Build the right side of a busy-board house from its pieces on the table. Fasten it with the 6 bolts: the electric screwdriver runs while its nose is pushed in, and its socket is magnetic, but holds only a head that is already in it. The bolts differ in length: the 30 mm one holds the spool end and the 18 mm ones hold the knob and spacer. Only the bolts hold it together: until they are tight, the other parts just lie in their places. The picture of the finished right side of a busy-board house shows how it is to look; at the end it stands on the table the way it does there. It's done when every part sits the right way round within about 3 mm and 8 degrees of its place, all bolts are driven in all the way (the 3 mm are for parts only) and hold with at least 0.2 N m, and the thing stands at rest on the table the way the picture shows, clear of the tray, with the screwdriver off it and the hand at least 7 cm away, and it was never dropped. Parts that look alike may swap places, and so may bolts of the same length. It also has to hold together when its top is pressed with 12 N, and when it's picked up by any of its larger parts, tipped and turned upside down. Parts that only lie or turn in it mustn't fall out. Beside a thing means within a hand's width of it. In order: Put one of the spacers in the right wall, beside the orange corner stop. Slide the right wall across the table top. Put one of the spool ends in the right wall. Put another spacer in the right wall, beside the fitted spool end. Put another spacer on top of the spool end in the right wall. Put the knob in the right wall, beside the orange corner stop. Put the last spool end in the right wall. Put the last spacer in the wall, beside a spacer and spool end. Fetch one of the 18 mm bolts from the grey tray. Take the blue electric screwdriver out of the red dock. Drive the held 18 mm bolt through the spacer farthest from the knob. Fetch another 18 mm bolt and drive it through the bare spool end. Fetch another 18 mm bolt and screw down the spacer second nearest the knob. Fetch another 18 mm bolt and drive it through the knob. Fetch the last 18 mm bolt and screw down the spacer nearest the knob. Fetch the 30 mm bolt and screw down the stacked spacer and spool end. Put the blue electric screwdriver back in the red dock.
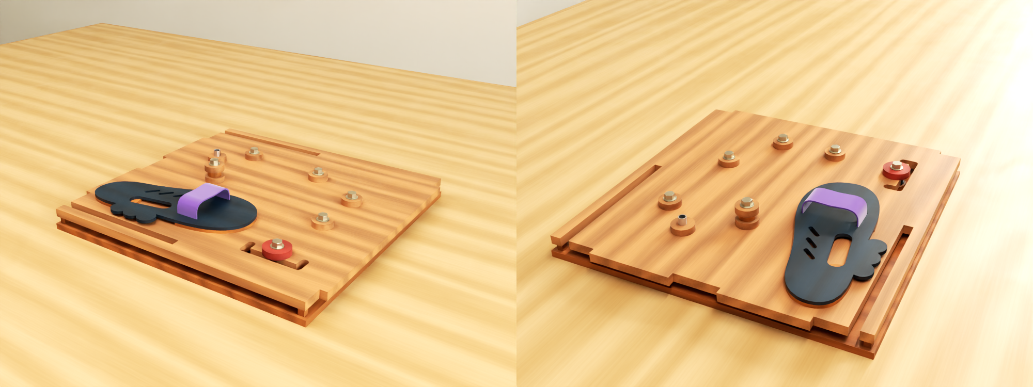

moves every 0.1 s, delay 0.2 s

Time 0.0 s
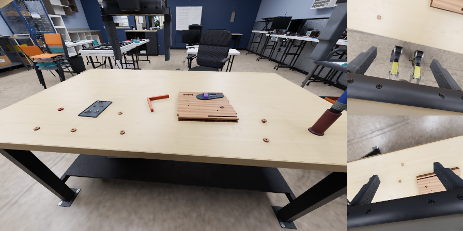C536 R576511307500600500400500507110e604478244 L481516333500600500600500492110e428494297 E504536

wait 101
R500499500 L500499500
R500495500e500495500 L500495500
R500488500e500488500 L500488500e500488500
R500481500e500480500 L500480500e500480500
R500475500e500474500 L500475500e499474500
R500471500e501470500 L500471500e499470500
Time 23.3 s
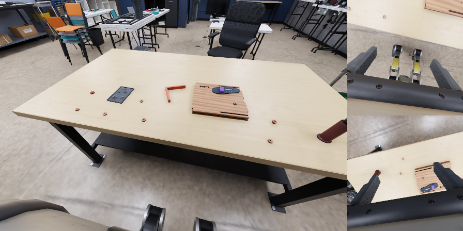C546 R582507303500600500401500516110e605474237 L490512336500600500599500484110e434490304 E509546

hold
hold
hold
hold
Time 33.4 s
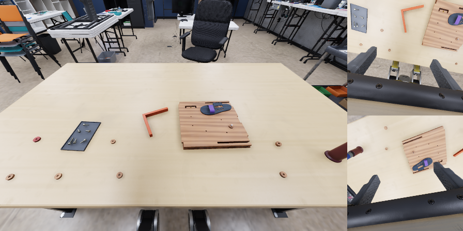C547 R576506313498600504400498509110e606477250 L473513333500600500600500500110e423490293 E500547

R534500489504516505500
R536503488504517507500
R537507487504518508500
R535511488503518509500e520529480
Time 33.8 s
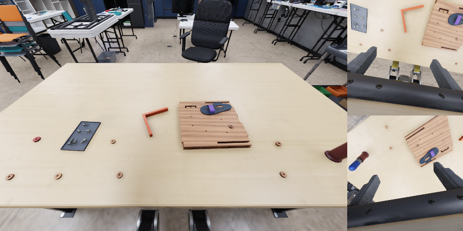C547 R590505310493599511405490529110e613482242 L473512333500600499600500500110e423490293 E500547

R532515489503518510500
R529520491502517511500e519538487
R524525494501516513500
R518527499500514513500e514543498
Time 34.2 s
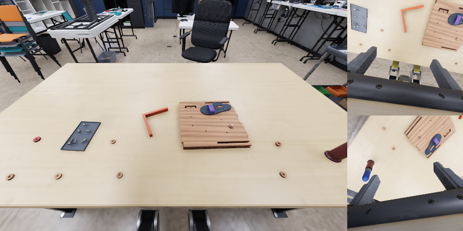C547 R605510305483597520418475552110e623496234 L473513333500600500600500500110e423490293 E500547

R511529504499512513500
R503529510498510513500
R494531516498506512500
R485533524497503512500e501543528
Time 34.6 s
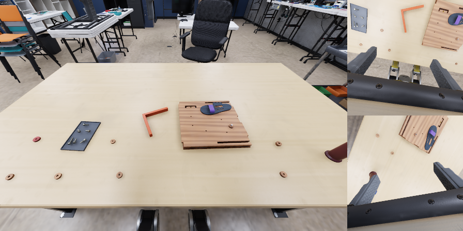C547 R613521304469592526438460568110e629515233 L473512333500600500600500500110e423490293 E500547

R477536532494503512500e497541537 Le499499500
R470538539491504511500
R459537544489504510500e487529550
R451530545488502507500e482519551
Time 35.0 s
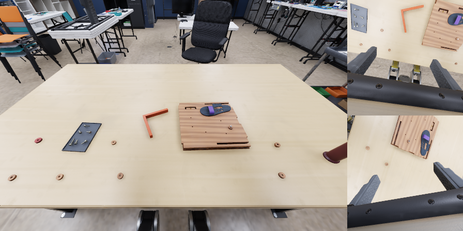C547 R608536313455586524451454574110e630534244 L473514333500600500600500500110e422491293 E500547

R447524540489501502500e479511549
R442518537490500498500e475505549
R443516532491501496500e474499545
R450518528490505494500e475495538
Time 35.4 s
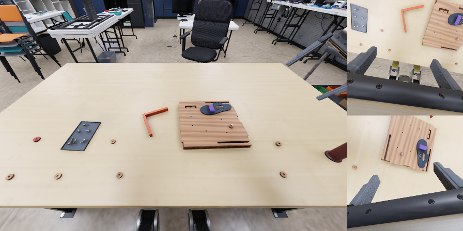C547 R588548331447584511458463583110e622542266 L473512333500600500600500500110e423490293 E500547

R459522524489509492500e477492531
R465523521489511490500e478491527
R470522518491512489500e478490523 Le499499501
R474520516493511488500e479489521
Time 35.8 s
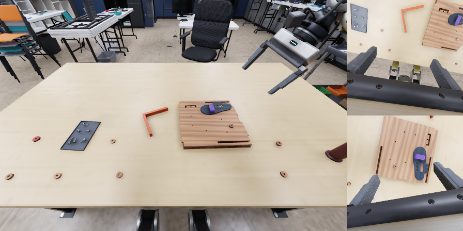C547 R566555343455589500460481590110e611540283 L473512333500600500600500500110e423490293 E500547

R477517515496510488500e480487518 Le498498500
R481515513497510488500e480489516
R484511512499510488500e482487514
R488511510500509488500e483488512
